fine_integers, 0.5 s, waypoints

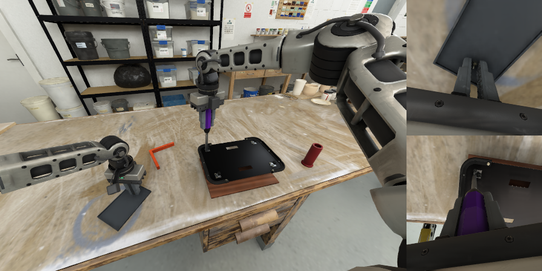R 545 -200 217, 0 1 -100, 26 -97 -1, 29. L 500 106 15, 0 0 -100, 40 92 0, 11. Base. Head -20 35. Camera 123 -30 484, 77 -28 -57, -34 -94 0
54475,-19986,21731,-31067,-4091,-21,2863,50048,10558,1504,-6461,-30739,0,1055,0,0,0,-3505,6120

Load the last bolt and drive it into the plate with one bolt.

54463,-19979,21832,-31055,-4090,-39,23,50718,10194,1502,-6459,-30735,2,1142,-1,-8,-2,-3491,6119
